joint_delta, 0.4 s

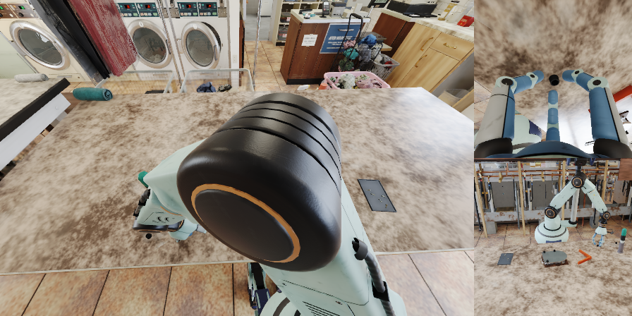R joints -61 27 114 -32 42 135, 225 355 21, 13 -16 -98, 65 -73 21, 36, tips 0 -26 147, 23 13 147, -22 13 147. Torso joints 155. Base. Camera 57 207 639, 62 -3 -78, -4 -100 0

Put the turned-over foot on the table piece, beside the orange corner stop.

R508473504535503459499t500500500i500500500m500500500 B500500500
